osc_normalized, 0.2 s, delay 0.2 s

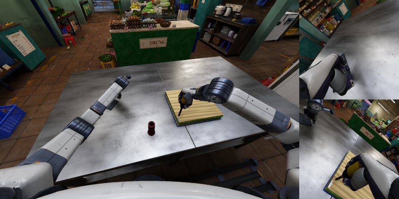R 484 -187 169, 2 5 -100, 97 26 3, 27, tips 16 24 124, 24 65 125, 6 66 125, -10 43 56, -22 42 51. L 660 257 26, 0 0 -100, -42 -91 0, 3, tips 18 -34 106, 18 -60 108, 7 -43 74, -10 -40 66, -21 -39 60. Base. Head 0 48. Camera 128 0 597, 67 0 -74, 0 -100 0

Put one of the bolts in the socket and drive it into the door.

[0.000, 0.000, 0.000, 0.000, 0.000, 0.000, 0.76, 0.000, 0.000, 0.000, 0.000, 0.000, 0.000, 0.000, 0.000, 0.000, 0.000, 0.000, 0.000, 0.000, 0.000, 0.000, 0.000, 0.000, 0.000, 0.000, 0.000, 0.000, 0.93, 0.000, 0.000, 0.000, 0.000, 0.000, 0.000, 0.000, 0.000, 0.000, 0.000, 0.000, 0.000, 0.000, 0.000, 0.000, 0.000, 0.000, 0.000, 0.000, 0.000]
